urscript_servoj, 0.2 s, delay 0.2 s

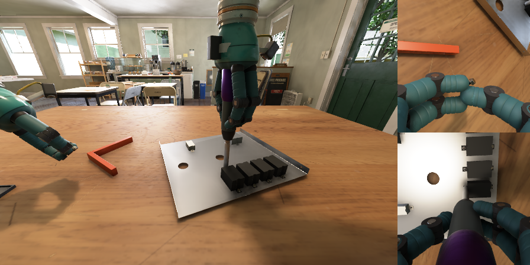R joints 100 46 -66 104 -92 95 58, 461 -60 146, 0 -1 -100, -94 -35 0, 19, tips 0 -18 145, 12 18 145, -12 19 147. L joints 71 93 -71 110 -51 45 -111, 435 254 78, 5 -63 -78, -56 -66 50, 0, tips 0 5 129, 12 -4 130, -12 -4 130. Torso joints 425. Base. Head 0 24. Camera 193 0 233, 91 0 -41, 0 -100 0
servoj([1.7380, 0.8008, -1.1554, 1.8126, -1.6018, 1.6572, 1.0164]) # right
rq_move(216) # right
set_thumb([0.000, -0.018, 0.145]) # right
set_index([0.012, 0.018, 0.145]) # right
set_middle([-0.012, 0.019, 0.147]) # right
servoj([1.2412, 1.6171, -1.2428, 1.9210, -0.8896, 0.7925, -1.9375]) # left
rq_move(255) # left
set_thumb([0.000, 0.005, 0.129]) # left
set_index([0.012, -0.004, 0.130]) # left
set_middle([-0.012, -0.004, 0.130]) # left
set_torso([0.425])
set_base([0.000, 0.000, 0.0000])
set_head([-0.0002, 0.4204])

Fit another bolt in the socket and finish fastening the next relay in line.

servoj([1.7275, 0.8005, -1.1654, 1.8146, -1.6169, 1.6484, 1.0173]) # right
rq_move(246) # right
set_thumb([0.000, 0.013, 0.128]) # right
set_index([0.012, -0.006, 0.135]) # right
set_middle([-0.012, -0.009, 0.134]) # right
servoj([1.1691, 1.5506, -1.1799, 1.8810, -0.7325, 0.7493, -2.0735]) # left
set_thumb([0.000, 0.004, 0.128]) # left
set_index([0.012, -0.002, 0.129]) # left
set_middle([-0.012, -0.002, 0.129]) # left
set_head([-0.0002, 0.4219])
